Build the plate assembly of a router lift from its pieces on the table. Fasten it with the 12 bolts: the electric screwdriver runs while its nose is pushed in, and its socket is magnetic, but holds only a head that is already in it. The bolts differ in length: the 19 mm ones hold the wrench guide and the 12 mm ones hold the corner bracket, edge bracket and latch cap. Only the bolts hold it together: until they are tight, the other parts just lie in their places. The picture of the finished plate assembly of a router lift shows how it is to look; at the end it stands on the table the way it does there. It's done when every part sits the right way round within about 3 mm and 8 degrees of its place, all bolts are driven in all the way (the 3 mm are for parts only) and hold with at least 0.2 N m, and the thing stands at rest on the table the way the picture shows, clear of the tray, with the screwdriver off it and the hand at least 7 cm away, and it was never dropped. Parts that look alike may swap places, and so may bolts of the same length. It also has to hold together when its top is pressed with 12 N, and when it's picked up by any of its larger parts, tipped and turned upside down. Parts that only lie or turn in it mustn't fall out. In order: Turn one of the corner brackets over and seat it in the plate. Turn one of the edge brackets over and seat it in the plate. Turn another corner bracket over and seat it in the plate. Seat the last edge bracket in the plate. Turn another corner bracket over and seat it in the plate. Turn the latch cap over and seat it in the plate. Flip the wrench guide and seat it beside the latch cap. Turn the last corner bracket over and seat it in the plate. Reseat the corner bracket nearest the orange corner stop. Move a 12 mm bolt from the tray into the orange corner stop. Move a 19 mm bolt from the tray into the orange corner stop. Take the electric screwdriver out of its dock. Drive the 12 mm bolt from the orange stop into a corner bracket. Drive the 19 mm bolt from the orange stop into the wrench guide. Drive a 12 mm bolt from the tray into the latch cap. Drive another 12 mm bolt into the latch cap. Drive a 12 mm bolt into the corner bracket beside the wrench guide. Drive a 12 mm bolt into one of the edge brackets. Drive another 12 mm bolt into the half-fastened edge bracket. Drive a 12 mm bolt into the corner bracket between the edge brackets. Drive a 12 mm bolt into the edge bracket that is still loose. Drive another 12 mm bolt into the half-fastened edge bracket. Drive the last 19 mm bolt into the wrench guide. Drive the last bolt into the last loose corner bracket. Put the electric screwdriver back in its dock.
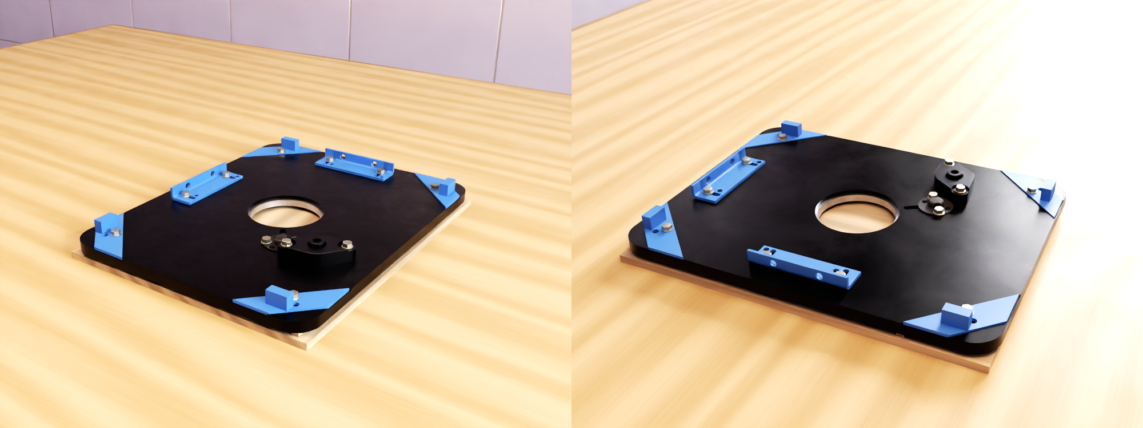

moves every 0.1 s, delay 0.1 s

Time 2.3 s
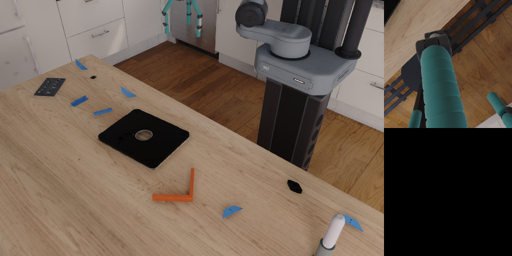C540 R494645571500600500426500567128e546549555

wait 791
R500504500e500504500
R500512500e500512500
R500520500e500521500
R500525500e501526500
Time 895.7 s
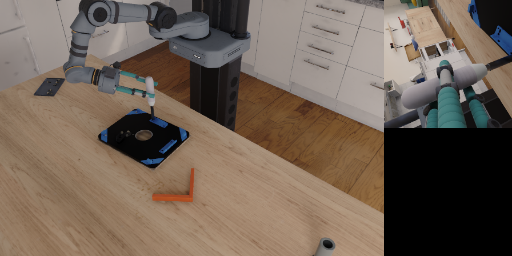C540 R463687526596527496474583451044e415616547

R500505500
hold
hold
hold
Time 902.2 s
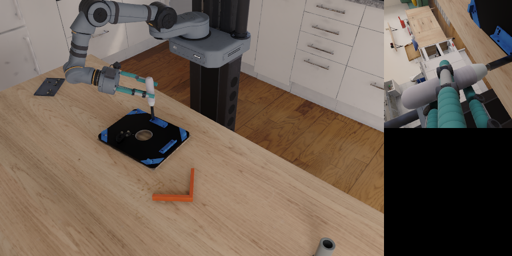C540 R463687526596527496475583451044e415616547

R499492501500500501500
R493489505500500503500
R485486510500500506500
R476488515499501510500
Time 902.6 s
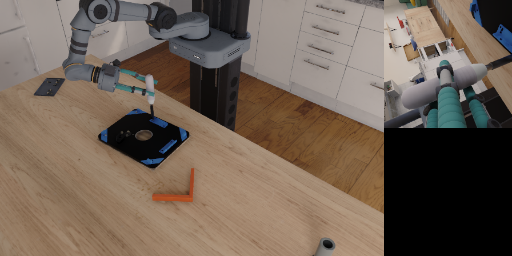C540 R461683527595531496471582451044e416610551

R468491520499501513500
R460496525499500516500
R457499528500499518500
R455501529500500518500
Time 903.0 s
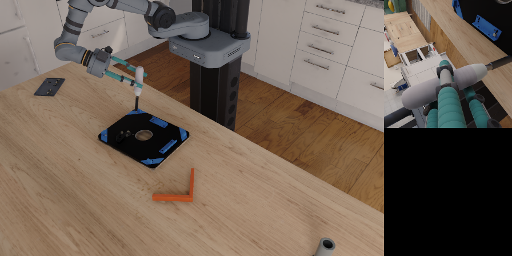C540 R449680535588547495457575451044e416600560

R454502529500499518500
R454502529501499518500
R454502529502499519500
R453502529503499519500
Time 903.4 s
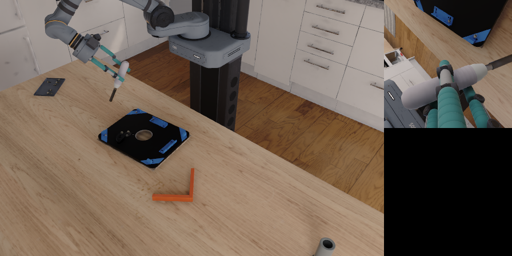C540 R429681548572570496438561451044e417592571

R452501530503498518500
R453501530504498518500
R454501530505498518500
R456504528505498517500
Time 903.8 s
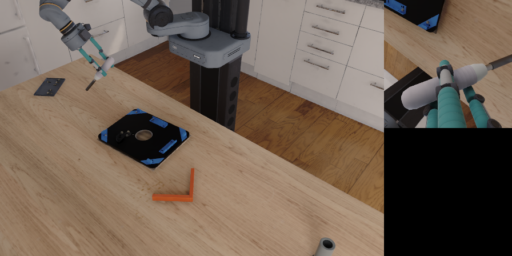C540 R406682563547588502423542452044e419586580

R458509526505498516500
R460518525505498515500
R463526523505498514500
R466533521505498513500
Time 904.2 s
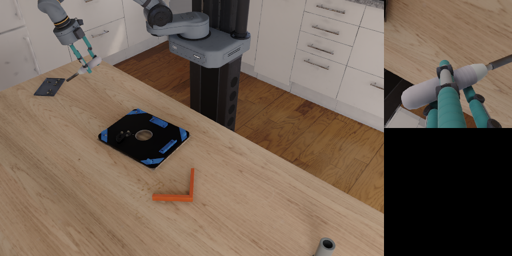C540 R389687574527596510417528453044e417587583

R469536519505498512500
R474537516505498510500
R478534513504498508500
R484528509503499506500
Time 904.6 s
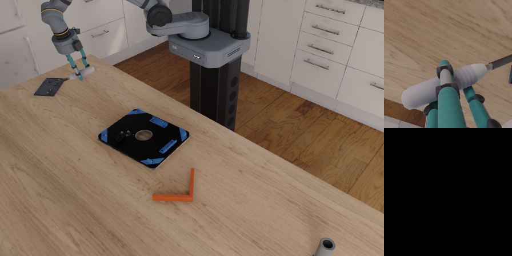C540 R376703582511598518414519452044e411594582

R490520505501499504500
R496512502
R500506500500500501500
hold
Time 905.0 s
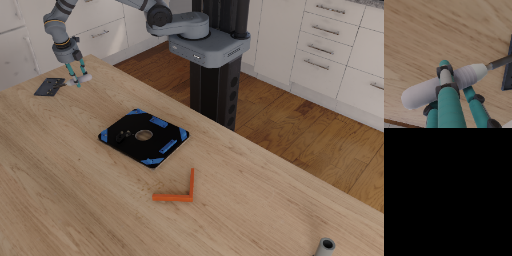C540 R372711585507598520414515451044e409598582

hold
hold
hold
hold
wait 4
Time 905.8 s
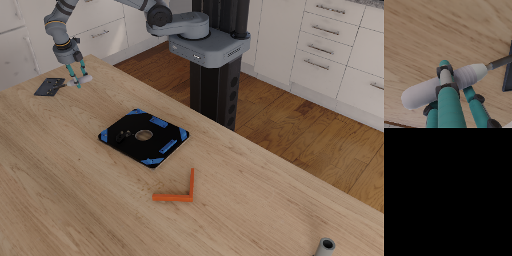C540 R372711584506598520414515452044e409598582

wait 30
R500500501
R497501501500499501500
R495503502500498501500
R495504502
R496504501
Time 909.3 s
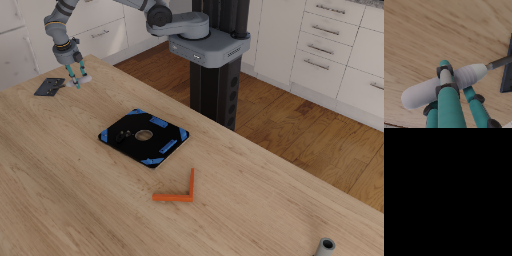C540 R371712585506598520415515450044e408599582

R498503500
R500503500
hold
hold
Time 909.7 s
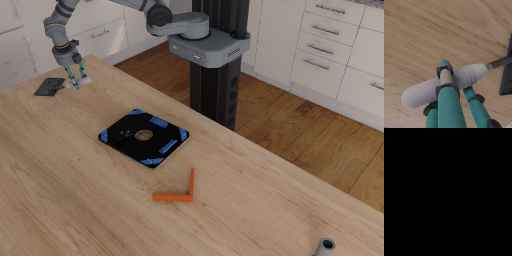C540 R370714585505598520414514450044e407600582

hold
R500500500500500499500
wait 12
R500498502500499499500
R499497504500496499500
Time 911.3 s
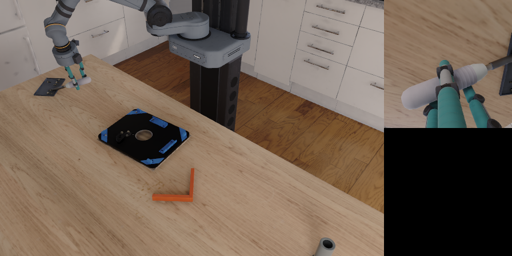C540 R370714585505598520415514450044e407600582

R497496504
R497497502500498500500
R496498501
R495499500
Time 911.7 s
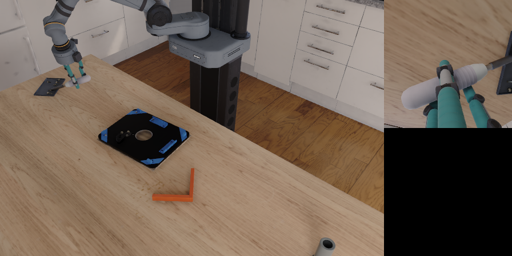C540 R369713586505598520417515447044e407600583

R495499500
R495499500
R495499500
R495499500
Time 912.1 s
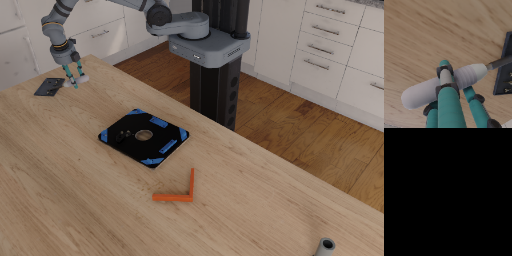C540 R367713587505598520417516447044e406602583

R495499500500500501500
R495499500
R495499499
R495499499
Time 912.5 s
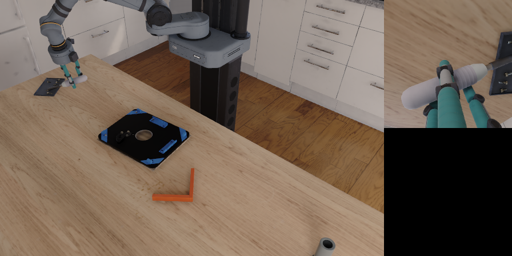C540 R365713587505598520417515447044e405603583

R495499499
R495499500
R495499500
R495500501
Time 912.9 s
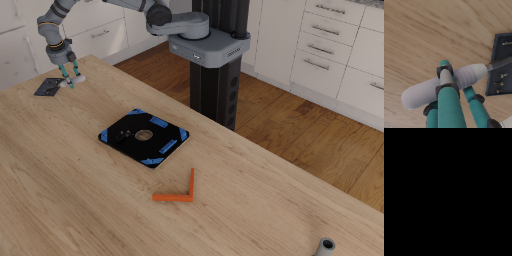C540 R363713586505598520417515447044e404604583

R495500501
R495499501
R495498500
R495499500
